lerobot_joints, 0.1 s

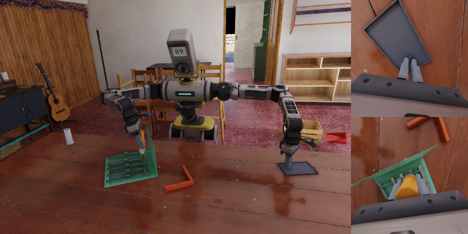R joints 96 39 -88 89 -73 88 122, 475 -135 912, -8 25 -97, 95 32 1, 33. L joints 41 90 -53 89 -90 78 59, 351 544 785, 0 -1 -100, 86 -50 0, 7. Torso joints 302. Base. Camera 1347 304 1417, -89 -27 -37, -26 96 -6
{"right_j1.pos": 96.1, "right_j2.pos": 39.1, "right_j3.pos": -88.1, "right_j4.pos": 88.9, "right_j5.pos": -72.5, "right_j6.pos": 87.8, "right_j7.pos": 121.6, "right_grip.pos": 30, "left_j1.pos": 40.9, "left_j2.pos": 90.1, "left_j3.pos": -52.8, "left_j4.pos": 89.0, "left_j5.pos": -89.5, "left_j6.pos": 78.0, "left_j7.pos": 58.6, "left_grip.pos": 7, "t1.pos": 302.2, "forward.pos": 0.0, "left.pos": 0.0, "turn_left.pos": 0.0}

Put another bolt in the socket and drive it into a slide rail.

{"right_j1.pos": 95.9, "right_j2.pos": 39.1, "right_j3.pos": -88.2, "right_j4.pos": 88.7, "right_j5.pos": -72.6, "right_j6.pos": 87.8, "right_j7.pos": 121.4, "right_grip.pos": 21, "left_j1.pos": 40.9, "left_j2.pos": 90.1, "left_j3.pos": -52.8, "left_j4.pos": 89.0, "left_j5.pos": -89.5, "left_j6.pos": 78.0, "left_j7.pos": 58.6, "left_grip.pos": 8, "t1.pos": 302.3, "forward.pos": 0.0, "left.pos": 0.0, "turn_left.pos": 0.0}
